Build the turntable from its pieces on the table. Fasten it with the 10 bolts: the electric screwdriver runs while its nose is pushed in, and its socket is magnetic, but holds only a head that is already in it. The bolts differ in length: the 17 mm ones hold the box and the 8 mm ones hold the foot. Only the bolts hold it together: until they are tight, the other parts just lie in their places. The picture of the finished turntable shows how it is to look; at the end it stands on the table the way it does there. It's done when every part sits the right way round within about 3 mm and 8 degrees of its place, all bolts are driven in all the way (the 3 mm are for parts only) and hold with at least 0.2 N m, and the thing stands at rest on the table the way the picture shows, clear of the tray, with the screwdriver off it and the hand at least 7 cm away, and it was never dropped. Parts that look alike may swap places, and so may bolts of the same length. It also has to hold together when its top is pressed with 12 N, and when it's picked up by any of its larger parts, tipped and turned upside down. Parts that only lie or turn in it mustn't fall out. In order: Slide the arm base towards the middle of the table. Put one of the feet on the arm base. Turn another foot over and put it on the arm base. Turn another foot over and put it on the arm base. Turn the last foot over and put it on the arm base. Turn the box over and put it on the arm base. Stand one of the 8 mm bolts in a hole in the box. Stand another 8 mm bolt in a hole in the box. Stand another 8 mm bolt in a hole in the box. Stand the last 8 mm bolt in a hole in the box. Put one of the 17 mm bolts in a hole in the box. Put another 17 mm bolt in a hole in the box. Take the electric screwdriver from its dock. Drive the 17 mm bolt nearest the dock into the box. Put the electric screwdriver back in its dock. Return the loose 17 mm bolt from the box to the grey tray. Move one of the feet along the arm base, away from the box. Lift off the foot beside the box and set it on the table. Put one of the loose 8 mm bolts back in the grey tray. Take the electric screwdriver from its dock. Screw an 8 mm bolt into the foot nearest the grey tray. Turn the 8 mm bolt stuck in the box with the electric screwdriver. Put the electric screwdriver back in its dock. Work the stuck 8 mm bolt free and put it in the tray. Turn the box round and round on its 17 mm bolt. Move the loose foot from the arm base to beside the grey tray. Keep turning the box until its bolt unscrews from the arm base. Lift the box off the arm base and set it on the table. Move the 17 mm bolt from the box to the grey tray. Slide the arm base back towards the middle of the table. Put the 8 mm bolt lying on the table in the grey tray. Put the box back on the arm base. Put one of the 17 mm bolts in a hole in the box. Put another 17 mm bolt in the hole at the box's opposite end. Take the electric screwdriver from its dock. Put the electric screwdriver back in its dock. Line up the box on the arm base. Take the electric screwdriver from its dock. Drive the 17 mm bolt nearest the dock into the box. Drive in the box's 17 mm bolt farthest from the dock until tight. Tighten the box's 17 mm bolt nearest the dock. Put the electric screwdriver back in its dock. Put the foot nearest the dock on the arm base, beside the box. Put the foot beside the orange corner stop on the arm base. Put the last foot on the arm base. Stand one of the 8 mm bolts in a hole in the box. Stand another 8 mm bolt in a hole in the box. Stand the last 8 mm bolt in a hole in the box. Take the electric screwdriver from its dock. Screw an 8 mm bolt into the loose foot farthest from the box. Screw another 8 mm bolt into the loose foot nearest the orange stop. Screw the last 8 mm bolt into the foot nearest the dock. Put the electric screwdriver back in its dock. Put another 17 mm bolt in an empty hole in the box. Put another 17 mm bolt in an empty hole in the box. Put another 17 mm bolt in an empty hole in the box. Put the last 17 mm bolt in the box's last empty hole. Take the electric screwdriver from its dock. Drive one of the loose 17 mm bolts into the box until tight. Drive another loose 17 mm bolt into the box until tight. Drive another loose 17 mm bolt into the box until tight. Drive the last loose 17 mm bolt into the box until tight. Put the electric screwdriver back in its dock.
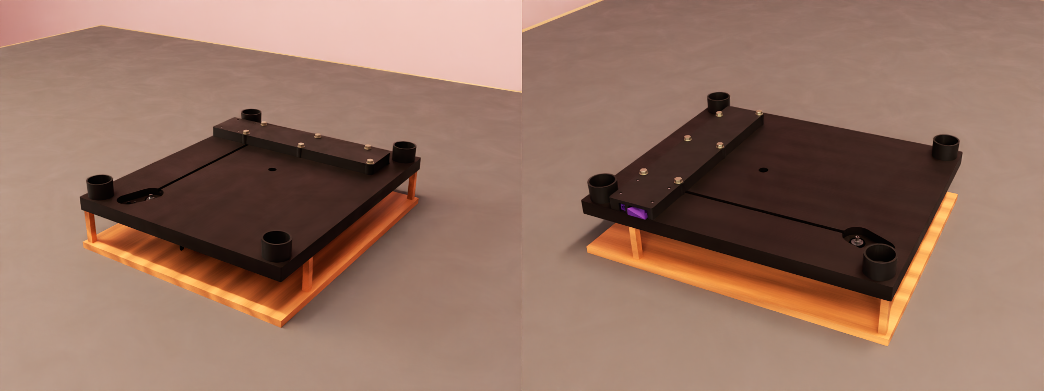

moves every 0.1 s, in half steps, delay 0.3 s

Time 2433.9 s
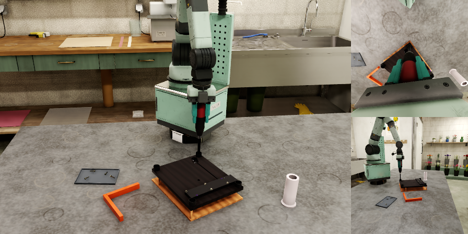C524 R528631532499600498600501509034e518501571

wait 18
R500502500
R499504503
R499508503
R499510503
hold
hold
hold
R501506502
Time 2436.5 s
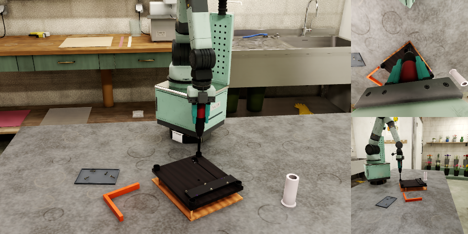C524 R528632532499600498599501510034e518501570

hold
hold
hold
hold
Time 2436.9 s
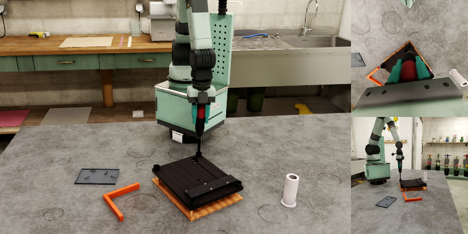C524 R528632532499600498600501509034e518501570

hold
hold
hold
hold
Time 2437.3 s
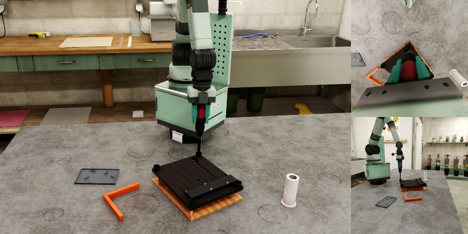C524 R528632532499600498600501509034e518501570

hold
hold
hold
hold
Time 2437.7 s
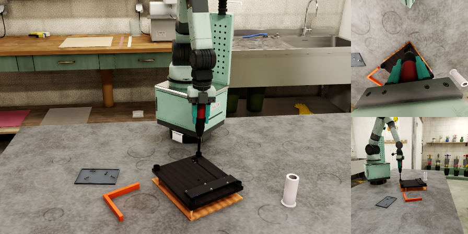C524 R528632532499600498600501509034e518501570

hold
hold
hold
hold
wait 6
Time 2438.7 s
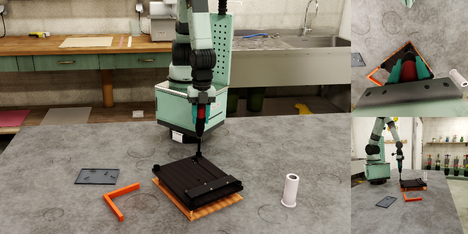C524 R528632532499600498600501509034e518501570

R499504503
R499500503
R498498501
R500498500
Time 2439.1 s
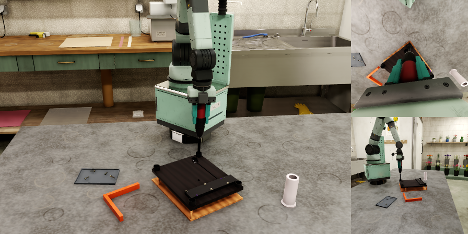C524 R528632532499600498600501509034e518501570

hold
R500500500
hold
hold
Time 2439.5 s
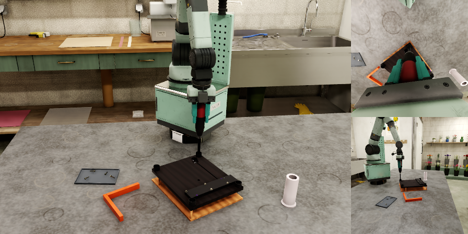C524 R528631532499600498600501509034e518501571

hold
hold
hold
hold
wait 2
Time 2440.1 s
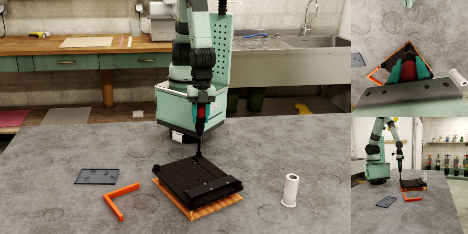C524 R528631532499600498600501509034e518501571

hold
hold
hold
hold
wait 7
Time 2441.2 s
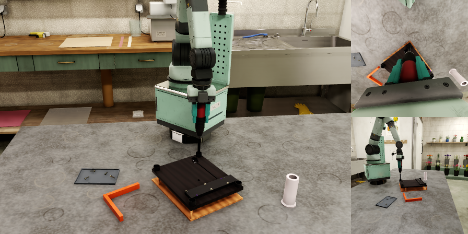C524 R528631532499600498600501509034e518501571

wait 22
R500502500500498500500
R500494500500496500500
R499476498500496500500
R499466498
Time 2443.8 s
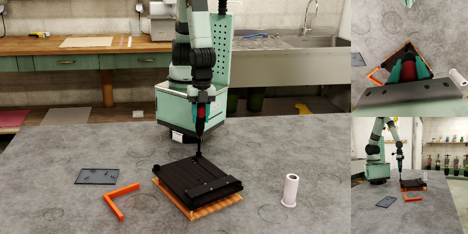C524 R528631532499600498600501510034e517501571

R499474498
hold
hold
hold
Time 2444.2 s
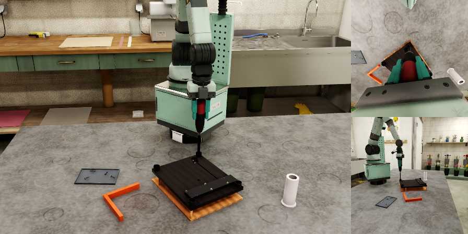C524 R528626531499600498599501512034e517499576

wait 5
R503500496
R511504482502504499500
R517508470502508499500
R513516474502508499500
R507522487
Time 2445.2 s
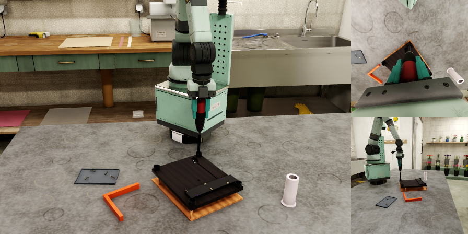C524 R528627531499600498599501511034e517500574

R503516496499502498500
hold
hold
hold
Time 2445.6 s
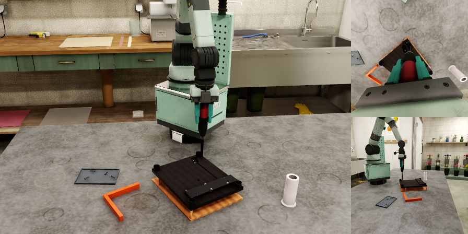C524 R530630527500600499600500507034e518502568

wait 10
R500500500
R500502500
R500504500
hold
R500502500
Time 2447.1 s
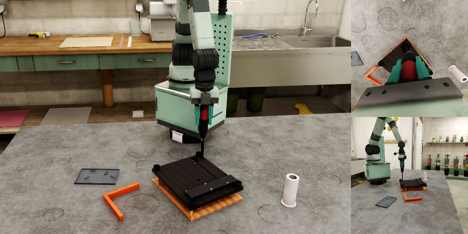C524 R530631527500600499600500507034e518502568

hold
hold
hold
hold
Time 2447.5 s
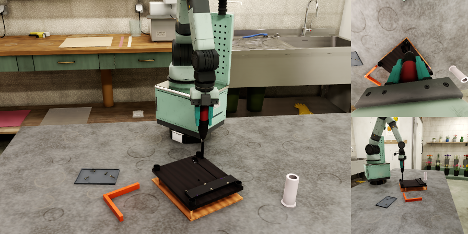C524 R530631527500600499600500507034e518503567

hold
hold
hold
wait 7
R500500500501500502500
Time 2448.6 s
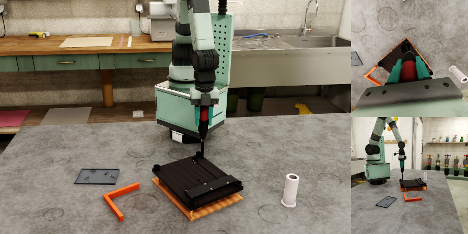C524 R530631527500600499600500507034e518503567

hold
hold
hold
hold
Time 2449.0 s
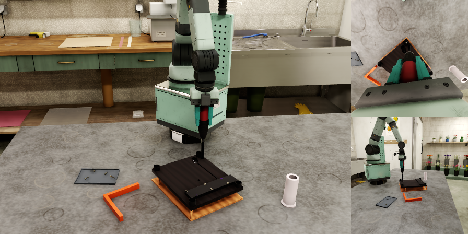C524 R530631527500600499600500507034e518503567

hold
hold
hold
hold
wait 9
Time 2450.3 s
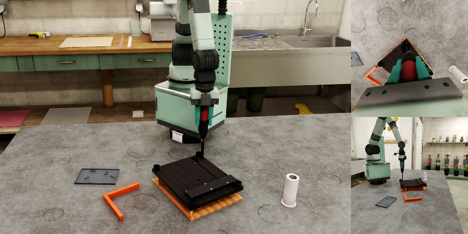C524 R530631527500600499600500507034e518503567

hold
hold
hold
hold
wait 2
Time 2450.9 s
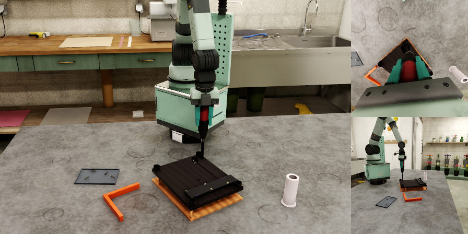C524 R530631527500600499600500507034e518503567

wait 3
R500498500
R500492500
R500484500
R499480498
R500478488
R502476471
R503478443
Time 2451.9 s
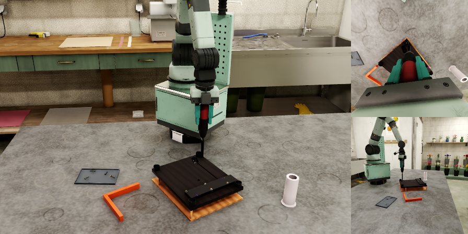C524 R530629526500600499600500507034e518502569

R502486418
R501492403
R499494400
R497492396
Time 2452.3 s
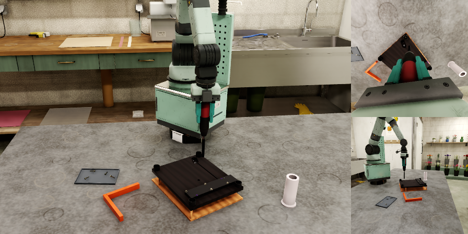C524 R531625516500600500600500507034e517503566

R499492400
R501494408
R500498415
R500508438
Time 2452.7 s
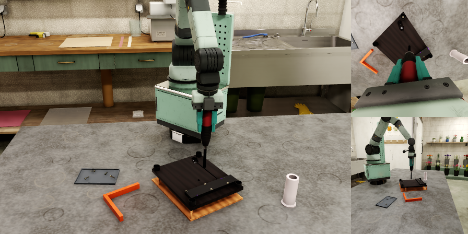C524 R530624495500600500600500507034e516510554

R499516462
R500516484
hold
R500500500
